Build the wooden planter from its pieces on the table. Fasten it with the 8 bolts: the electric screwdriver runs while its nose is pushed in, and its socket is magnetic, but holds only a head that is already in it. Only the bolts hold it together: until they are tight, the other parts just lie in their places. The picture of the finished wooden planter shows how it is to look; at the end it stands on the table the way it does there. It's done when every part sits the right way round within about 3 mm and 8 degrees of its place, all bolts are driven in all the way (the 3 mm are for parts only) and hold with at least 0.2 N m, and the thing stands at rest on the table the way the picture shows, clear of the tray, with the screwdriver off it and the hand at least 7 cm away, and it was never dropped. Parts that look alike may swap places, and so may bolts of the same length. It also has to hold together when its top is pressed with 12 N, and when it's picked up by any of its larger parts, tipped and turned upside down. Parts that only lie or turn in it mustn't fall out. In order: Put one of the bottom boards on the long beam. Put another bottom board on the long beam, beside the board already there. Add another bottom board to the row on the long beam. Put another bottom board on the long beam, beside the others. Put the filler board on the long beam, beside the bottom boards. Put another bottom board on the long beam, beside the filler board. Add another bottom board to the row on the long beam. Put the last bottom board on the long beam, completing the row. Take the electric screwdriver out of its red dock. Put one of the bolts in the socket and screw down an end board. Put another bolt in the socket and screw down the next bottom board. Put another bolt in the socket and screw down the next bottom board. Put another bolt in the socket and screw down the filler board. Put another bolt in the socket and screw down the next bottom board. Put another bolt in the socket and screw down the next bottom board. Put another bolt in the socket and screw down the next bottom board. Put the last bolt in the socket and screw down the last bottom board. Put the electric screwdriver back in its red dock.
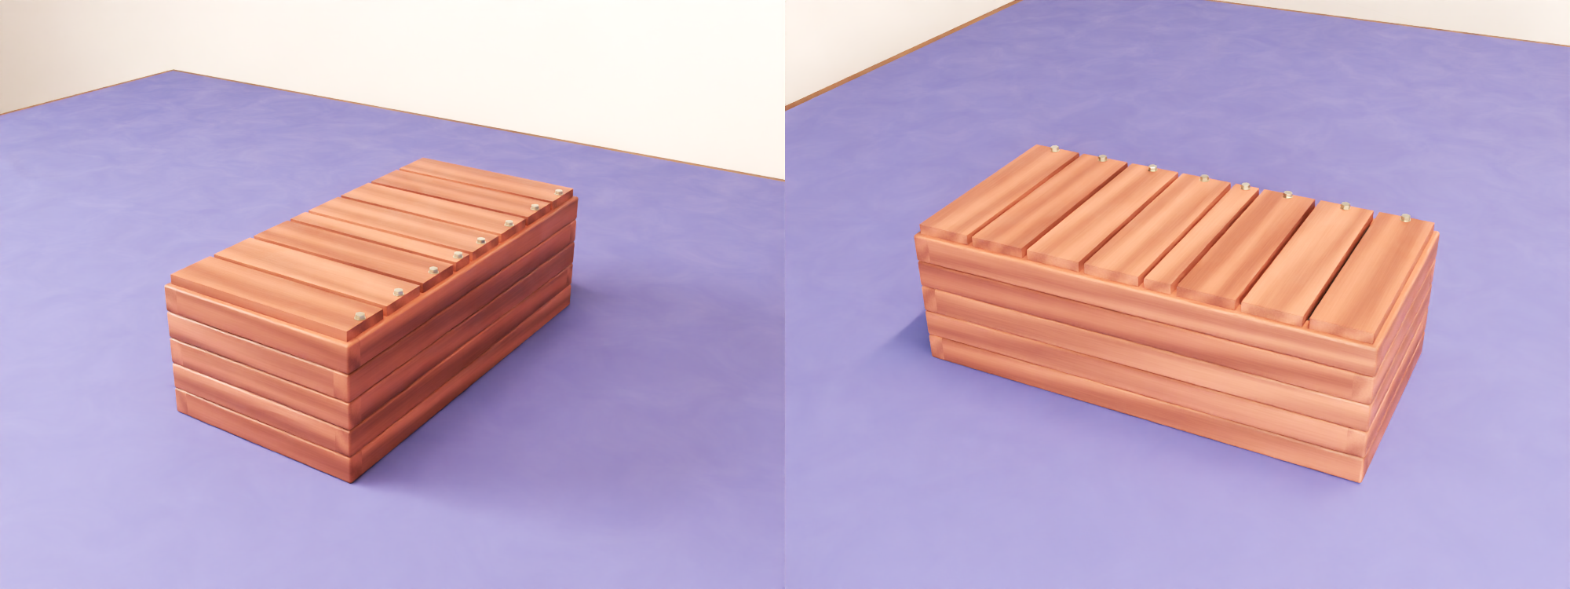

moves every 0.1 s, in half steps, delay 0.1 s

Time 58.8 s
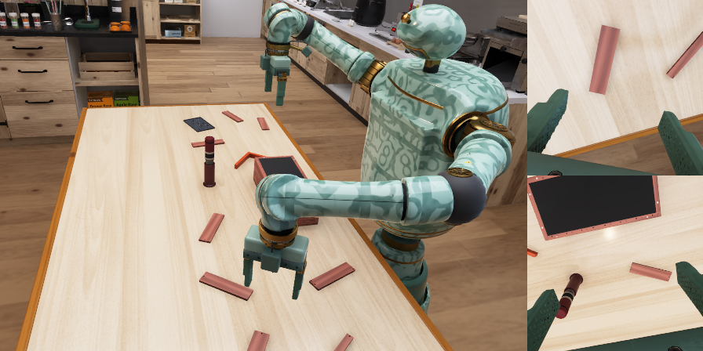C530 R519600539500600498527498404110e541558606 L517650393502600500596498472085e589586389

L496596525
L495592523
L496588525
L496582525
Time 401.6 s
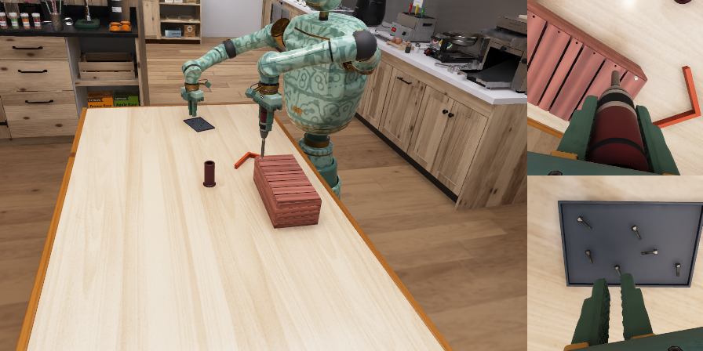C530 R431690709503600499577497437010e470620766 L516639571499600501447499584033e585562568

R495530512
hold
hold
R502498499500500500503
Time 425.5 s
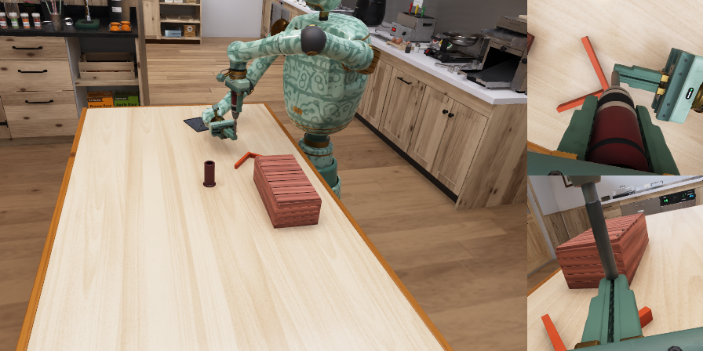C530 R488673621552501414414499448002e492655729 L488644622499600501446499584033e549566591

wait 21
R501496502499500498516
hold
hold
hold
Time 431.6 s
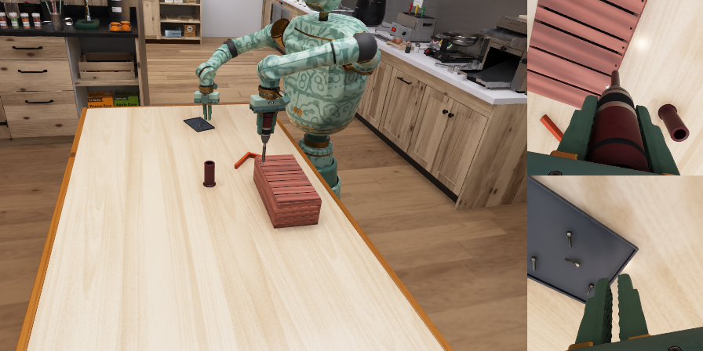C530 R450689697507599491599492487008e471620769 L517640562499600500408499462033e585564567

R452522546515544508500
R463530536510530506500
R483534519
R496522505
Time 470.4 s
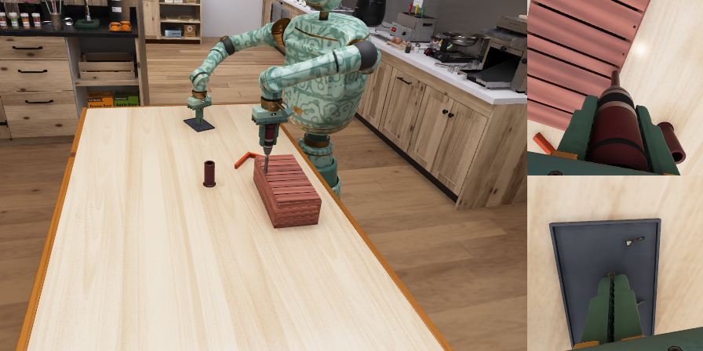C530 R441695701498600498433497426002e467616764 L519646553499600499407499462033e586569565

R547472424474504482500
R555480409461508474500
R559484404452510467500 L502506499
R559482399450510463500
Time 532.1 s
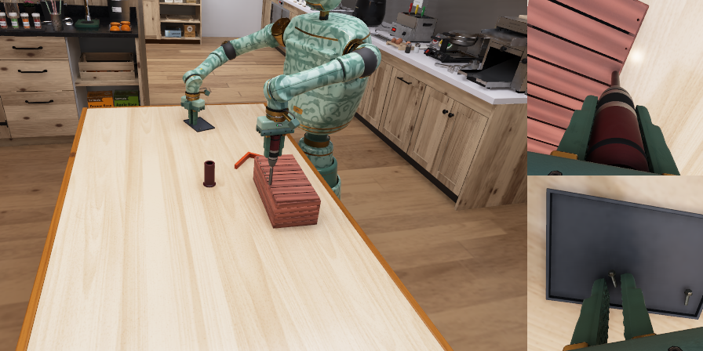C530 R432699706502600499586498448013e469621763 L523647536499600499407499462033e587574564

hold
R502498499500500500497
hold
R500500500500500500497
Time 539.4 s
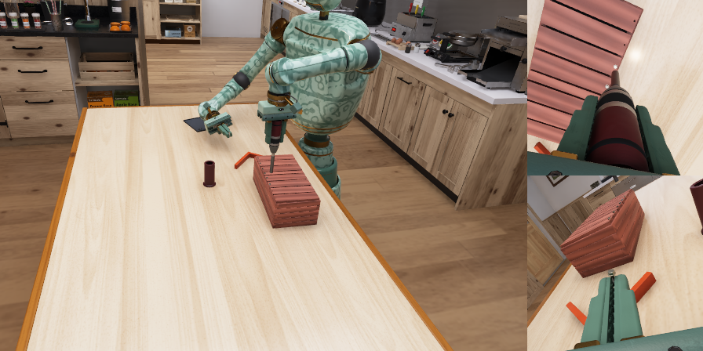C530 R483675629551509414415521452002e488652736 L523635536499600499407498462033e588568565

R520490473470498523500
R523490467476498518500
R521492468484500513500
R513496482
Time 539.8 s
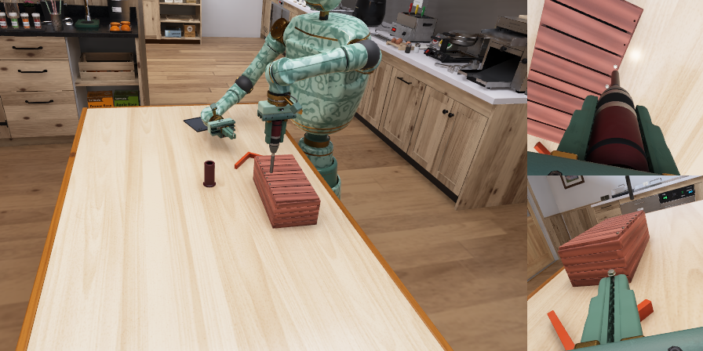C530 R487673623551501414414501449002e491654732 L523635536499600499407498462033e588568565

hold
hold
hold
hold
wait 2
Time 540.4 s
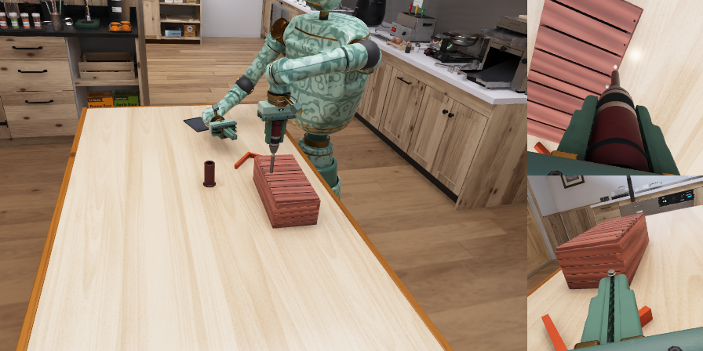C530 R488673622551501414414499449002e492654730 L523635536499600499407498462033e588568565

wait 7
L500496504
L493496520500510500500
L482496542500524500500
L475496555500550500500
L473496560500572500500
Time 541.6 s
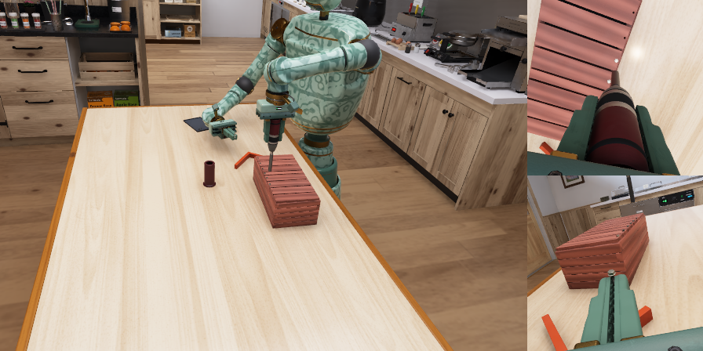C530 R488673622551501414414499449002e492654730 L521635540499600499405498470033e587568565

L477496558500586500500
L480496554500588500500
L479496553500588500500
L478498551500588500500
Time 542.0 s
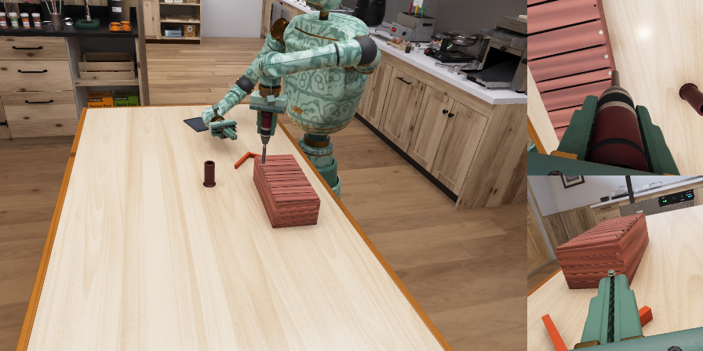C530 R488673622551501414414499449002e492654730 L516635551499600500404499528033e585566566

L479498550500586500500
L480496552502588499500
L480494552500588500500
L479494550500588500500
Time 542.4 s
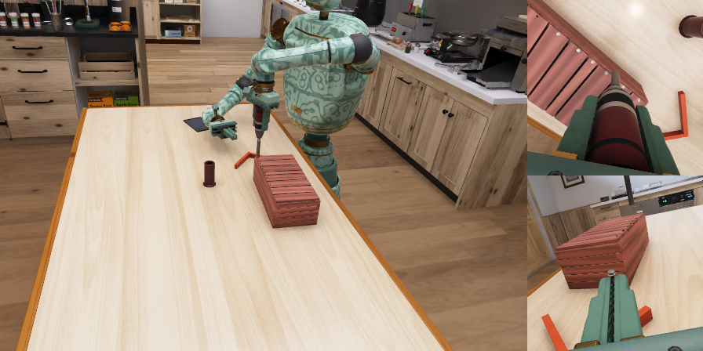C530 R488673622551501414414499449002e492654730 L511635561499600501441499581033e581565568

L479496550501588502500
L479498550502588499500
L478498551500590500500
L479496553500590500500
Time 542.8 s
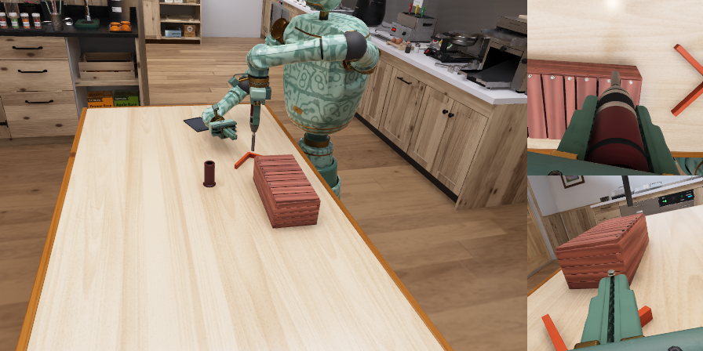C530 R488673622551501414414499449002e492654730 L506634572500600501502499600033e577564570

L479496553500588500500
L480496552500588500500
L479498550501588502500
L479498553501590502500
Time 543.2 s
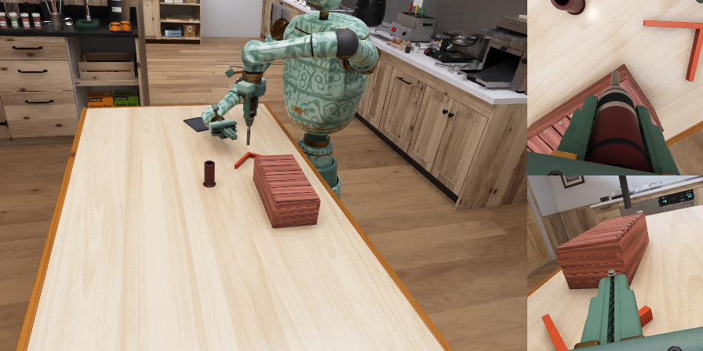C530 R488673622551501414414499449002e492654730 L501634583501600500562499578033e571563574

L479496553500588500500
L479496550500588500500
L480496552500588500500
L479496550500588500500
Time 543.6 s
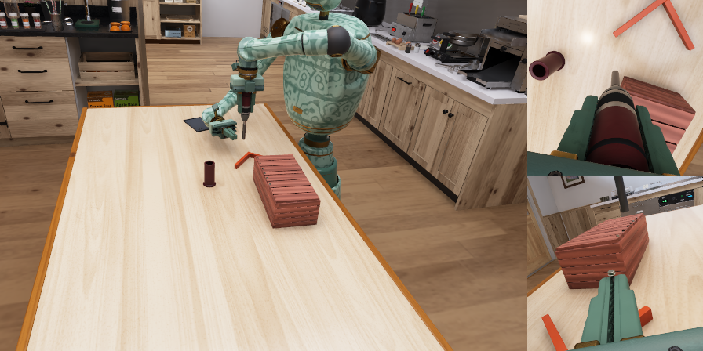C530 R488673622551501414414499449002e492654730 L496634595501600500597499523033e565562577

L478496551500588500500
L478496551500588500500
L479498550500588500500
L479498553500586500500
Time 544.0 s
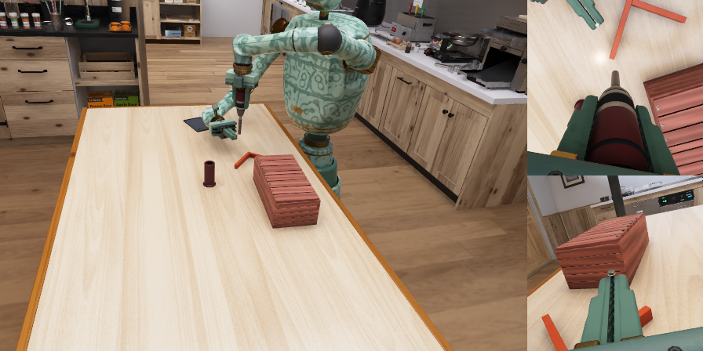C530 R488673622551501414414499449002e492654730 L491634606501600500592499460033e559562583

L474504562500574500500
L472510565500556500500
L479520550500532500500
L489526526
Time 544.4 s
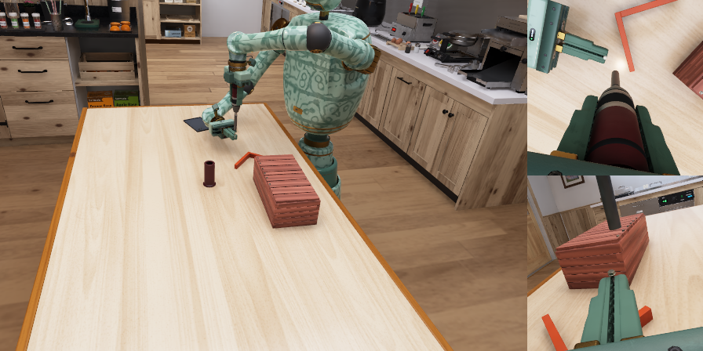C530 R488673622551501414414499449002e492654730 L486636619501600499558499418033e551563590

L499520510
hold
hold
hold
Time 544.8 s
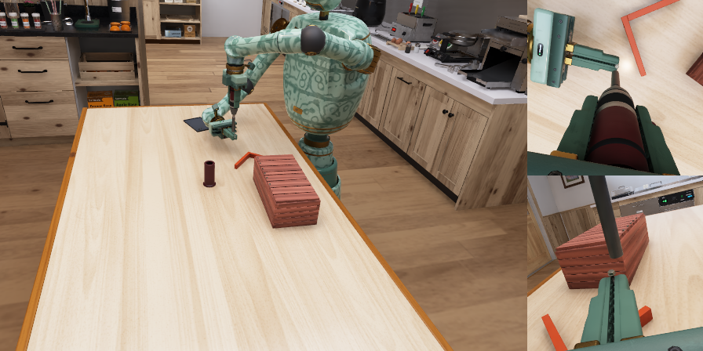C530 R488673622551501414414499449002e492654730 L485640622501600499554499416033e549566592

hold
L502498499500502500500
hold
L501498502500500500500
L501496502
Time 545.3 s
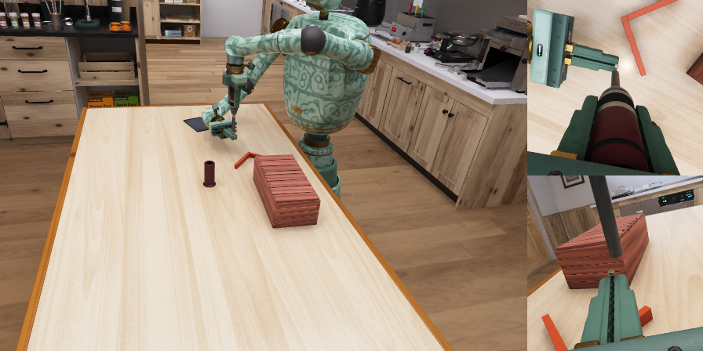C530 R488673622551501414414499449002e492654730 L485640622501600499553499416033e549566592

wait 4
L504502503
L510510506
L513516507
L510516506
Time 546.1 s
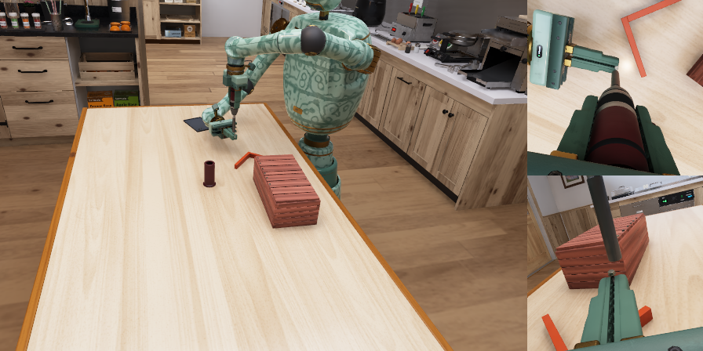C530 R488673622551501414414499449002e492654730 L485641623501600499554499416033e549566591

L504512503
L500508500
L502506499
L504506500
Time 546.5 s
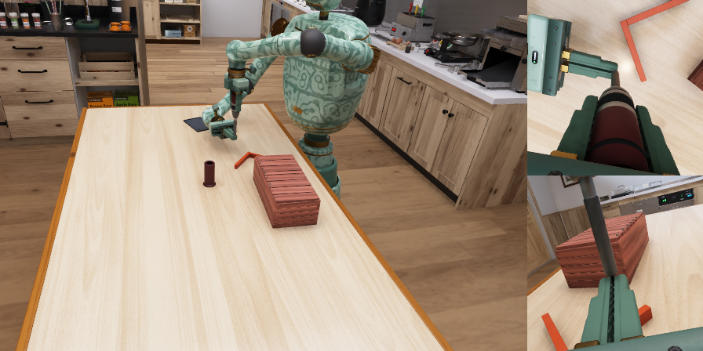C530 R488674622551501414414499449002e492654730 L486644623501600499554499416033e549568591

hold
L504504503
hold
L502504504
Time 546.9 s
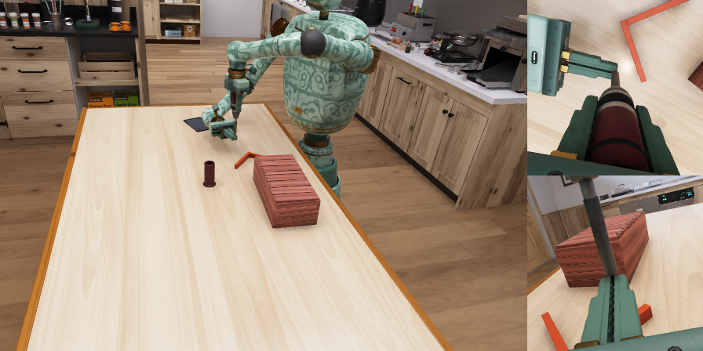C530 R488674622551502414414499449002e492654730 L487644623500600499554499416033e549568590

L499504503
R502494499
L498504501
L500506500
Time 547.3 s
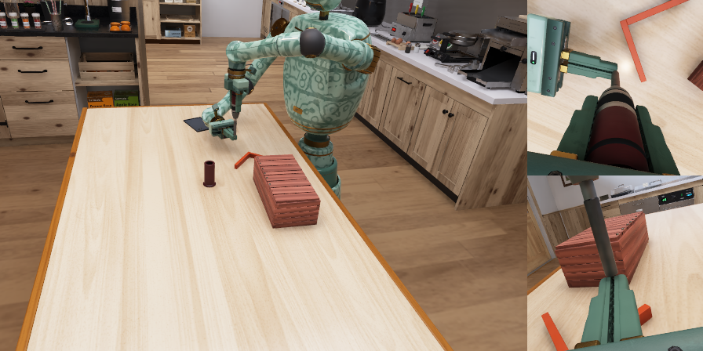C530 R488674622551501414414499449002e492654730 L486644623501600499554498416033e548568591

hold
R503494501497498499500 L502504499
L502504499
L502506499
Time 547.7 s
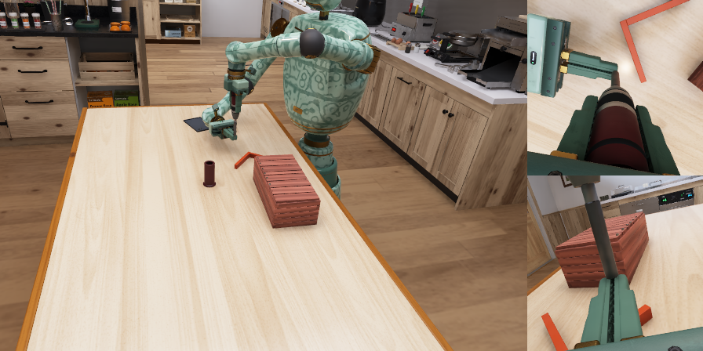C530 R488674622551501414414499449002e492654730 L486645623501600499554499416033e548568591

L503506501
hold
R502496499499500498507 L501504502
hold
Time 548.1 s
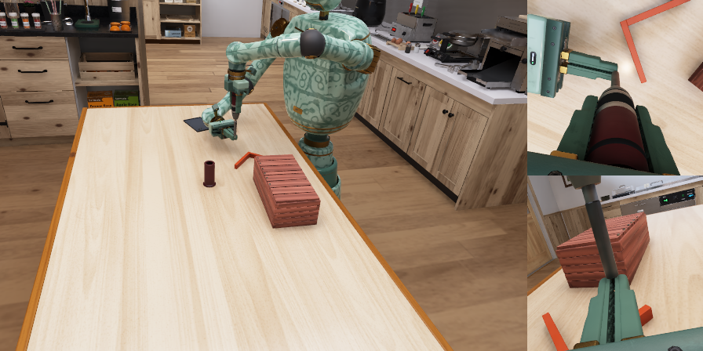C530 R488674622551501414414499449003e492654730 L487645623501600499554499416033e549569591

L501502502
R501494502498500501500 L501498502
L502496499
hold
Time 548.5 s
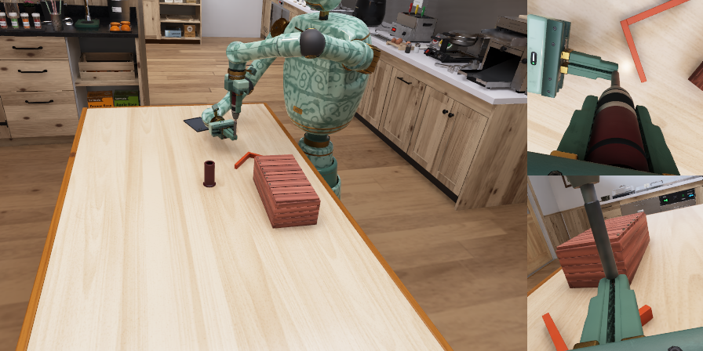C530 R488674622551501414414499449003e492654730 L486644623501600499554499416033e549568591

hold
hold
hold
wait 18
R502498499499500498516
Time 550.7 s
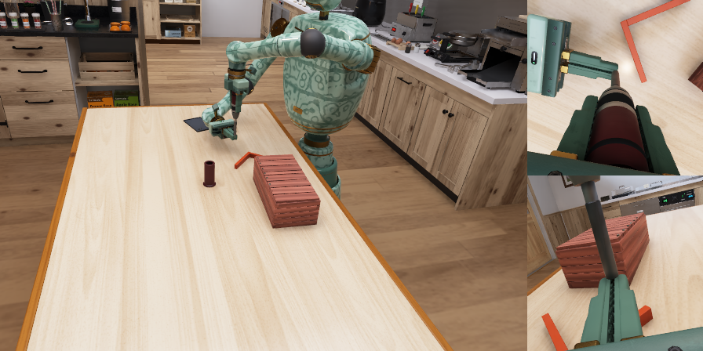C530 R488674622551501414414499449002e492654730 L486644623501600500554499416033e549568591

hold
R501500502 L501500502
hold
L501492502
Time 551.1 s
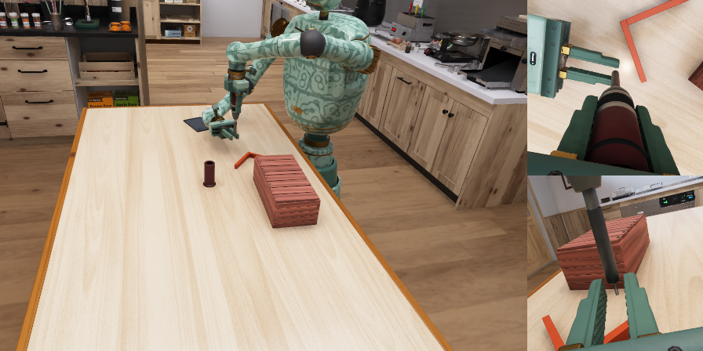C530 R488673622551500414414499449018e492654730 L487645623501600499553499416033e549569591

L501486502
R497500506 L503474496
R490500519 L505460488
R483500532 L512458468500494500500
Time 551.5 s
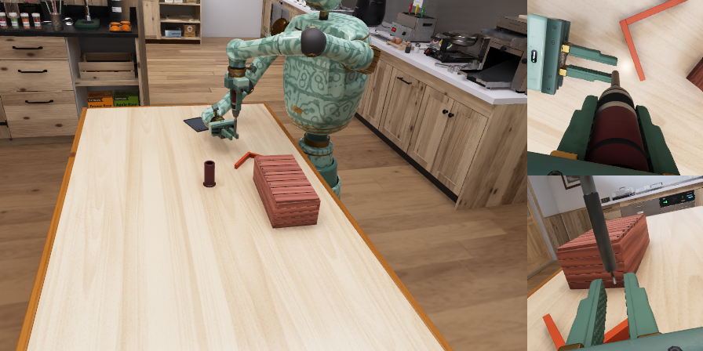C530 R488673622551500414414499449018e492654730 L487642622501600499554499416033e549567591

R476500540 L526470438500486500500
R476498540 L535484415500476500500
R481498533 L540490403500464500500
R488498520 L540492403500456500500e555490459
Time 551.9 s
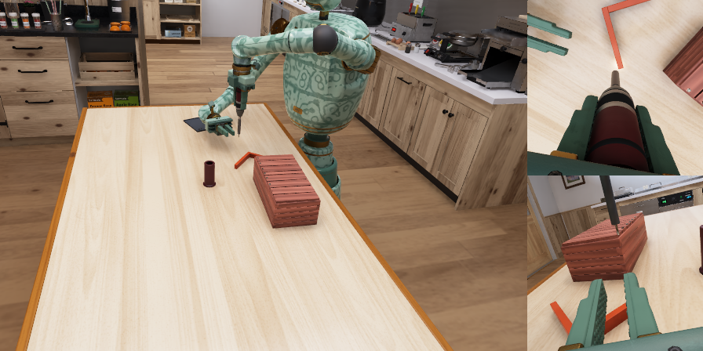C530 R483673630551500414414499449018e490653736 L492636608500600499564499423033e557563584

R494498510 L541494400500452500500
L541496400500452500500
L541496400499450498500
L541494400499450498500
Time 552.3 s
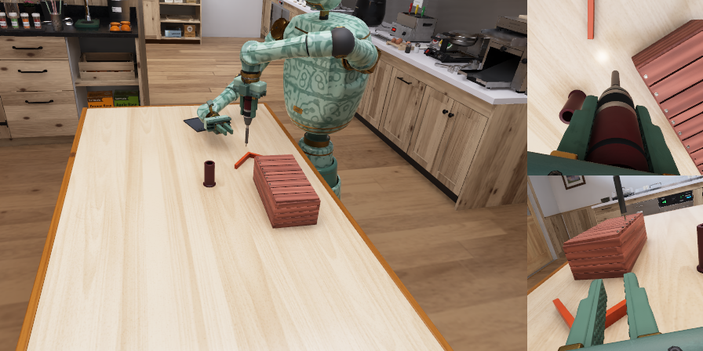C530 R482673632551500414414499449018e490652737 L500636587501600500587500450033e569563575

L541494400500452500500
L541496400498452501500
L542496397497452499500
L543496399499452498500
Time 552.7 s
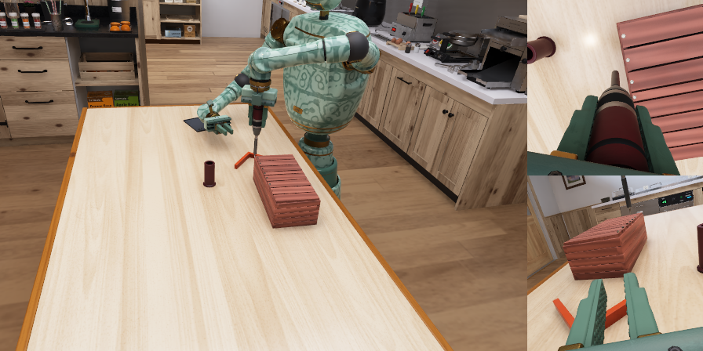C530 R482673632551500414414499449018e490652737 L509635565501600500599499484033e579564569

L540494403500452500500
L539494401500452500500
L539496401500454500500
L537498405498460501500
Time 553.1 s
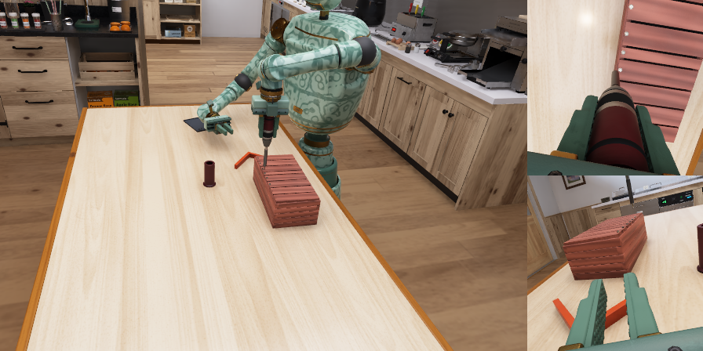C530 R482673632551500414414499449018e490652737 L518635540501600501597499524033e585568566

L535502410498470501500e499528494
Re501506502 L530510425497482499500
L518522454
L507518480498498501500
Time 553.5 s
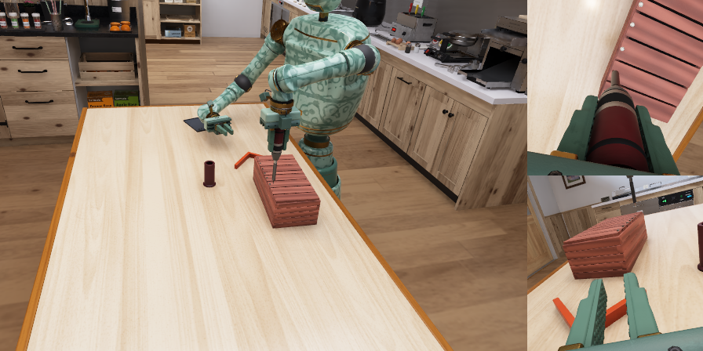C530 R482673632551500414414499449018e490654738 L524637525501600501592499539033e585572565

L504514498
hold
hold
hold
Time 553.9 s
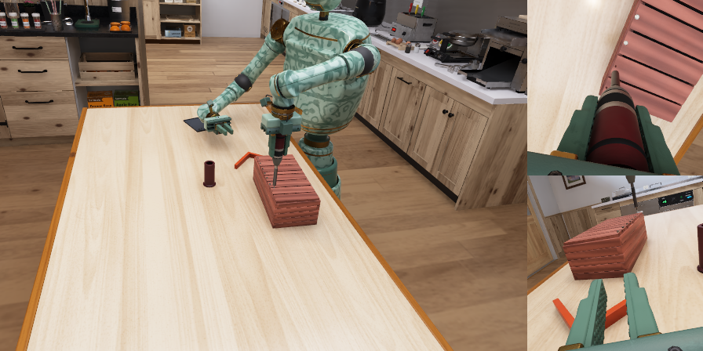C530 R482673632551500414414499449018e490653737 L524640524501600501592499539033e584574565

hold
L500496500
hold
hold
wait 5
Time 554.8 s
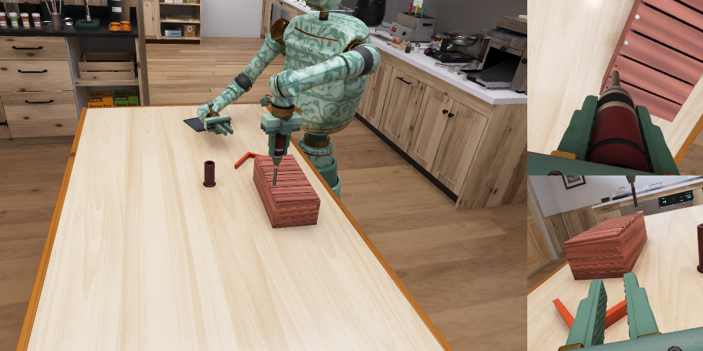C530 R482673632551500414414499449018e490653737 L524640523501600501592499539033e584574565

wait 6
L500498504
L498500508
L498502508
L498504505
L501506502
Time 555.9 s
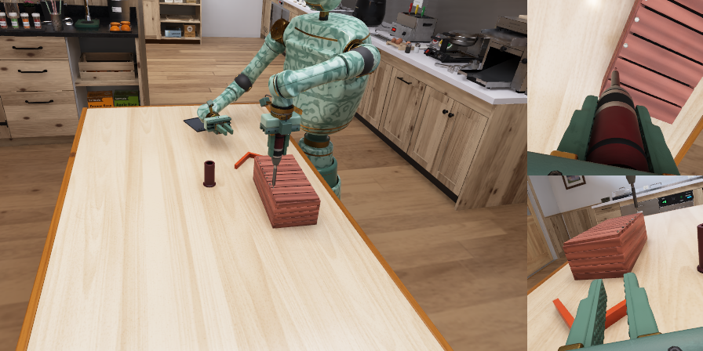C530 R482673632551500414414499449018e490653737 L524640525501600501592499539033e584574565

L501506502
L501506502
L501506502
L501506502
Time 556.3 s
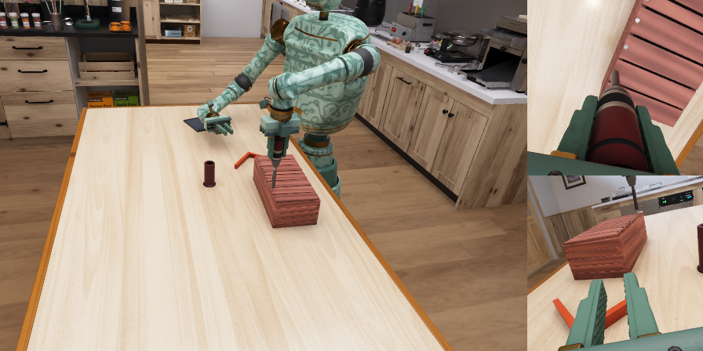C530 R482673632551500414414499449018e490653737 L524642525501600501592499539033e584575565

L501504502
hold
hold
hold
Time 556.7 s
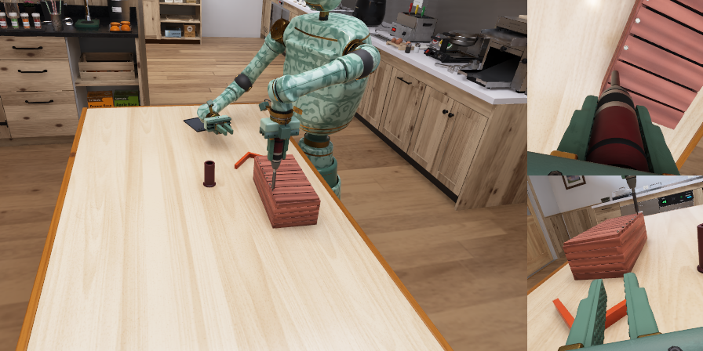C530 R482673632551500414414499449018e490653737 L524644525501600501592499539033e584576564

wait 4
L500498500
L500502500
L501506502
L501508502
L501508502
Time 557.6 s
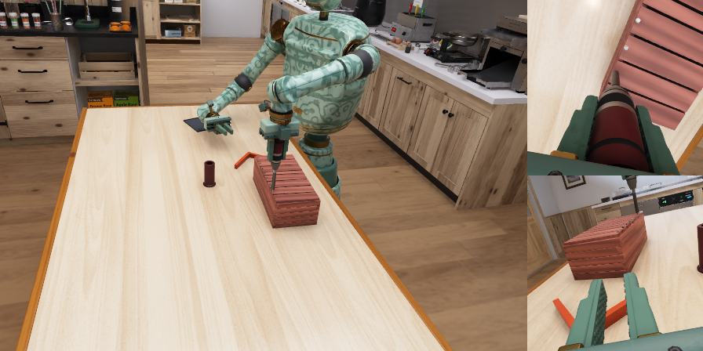C530 R482673632551500414414499449018e490653737 L524645525501600501592499539033e584576564

L501510502
L501510502
hold
hold
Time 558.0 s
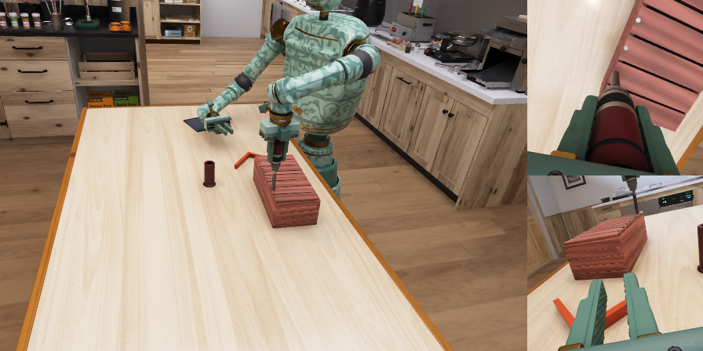C530 R482673632551500414414499449018e490653737 L524646525501600500592499539033e584577564

L500508500
hold
hold
R500500500 L503508501
